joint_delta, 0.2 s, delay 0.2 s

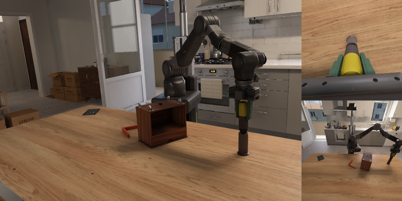R joints -52 62 46 0 72 72, 537 499 172, 1 0 -100, 34 94 0, 38. Torso joints 495. Base. Camera 1608 633 503, -86 -45 -23, -45 89 -7

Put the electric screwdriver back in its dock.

R499501498500502501520 B500500500
